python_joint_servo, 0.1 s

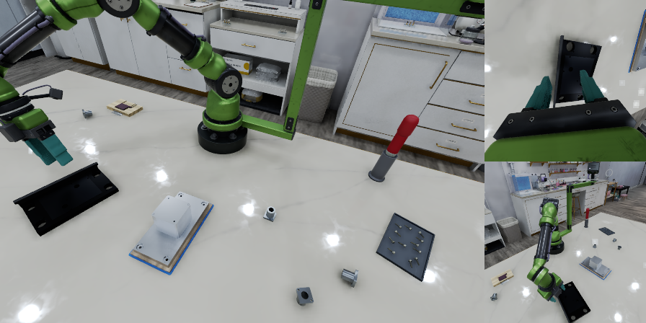R joints 35 42 -14 80 -3 89 -83, 366 -278 86, -1 33 -95, -3 94 33, 56. Camera 607 294 500, -70 -25 -67, -38 92 6
arm.servo_j([0.609, 0.740, -0.238, 1.389, -0.058, 1.549, -1.456])
arm.gripper.move(0.056)

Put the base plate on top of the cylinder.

arm.servo_j([0.642, 0.784, -0.245, 1.352, 0.019, 1.559, -1.378])
